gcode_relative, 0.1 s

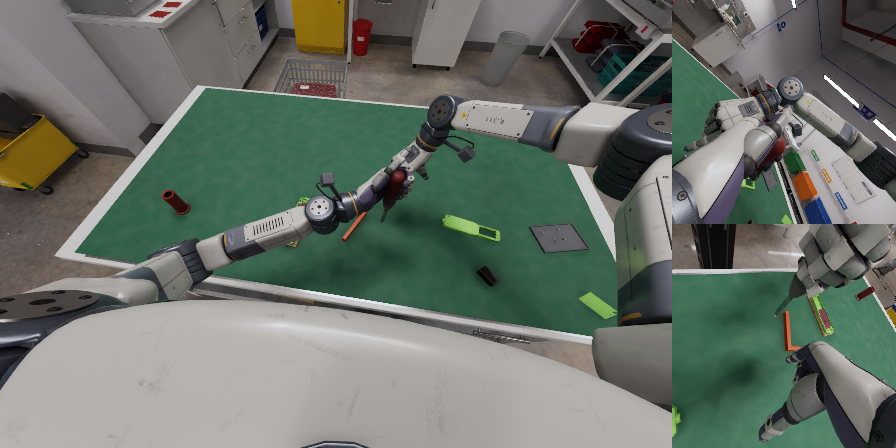R 585 -139 129, 14 -24 -96, -48 83 -27, 70, tips 15 -12 123, 15 101 125, 6 44 74, -10 40 66, -21 39 59. L 450 -123 281, -17 -97 18, -99 17 -2, 0, tips 66 -96 79, 21 -45 86, 5 -40 81, -11 -35 75, -29 -49 78. Base. Head 9 60. Camera 117 10 659, 49 7 -87, 15 -99 0

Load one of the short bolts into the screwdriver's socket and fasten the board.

T1 G91 G1 X0.0 Y0.0 Z0.0 A0.0 B0.0 C0.0 S69.7
M100 (base) 0.1 30.8 0.0
